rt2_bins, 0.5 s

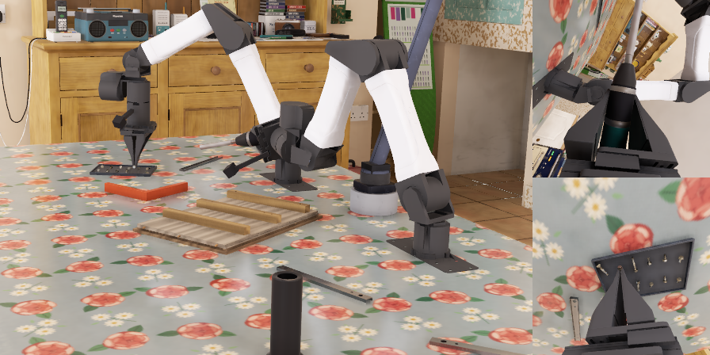R 384 -489 29, 1 -1 -100, 89 -46 1, 1. L 180 -218 127, -21 -98 3, 33 -4 94, 35. Camera 938 1542 473, -40 -89 -22, -92 40 2

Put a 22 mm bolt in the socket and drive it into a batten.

0 120 158 147 128 126 174 255 128 128 128 128 128 128 172
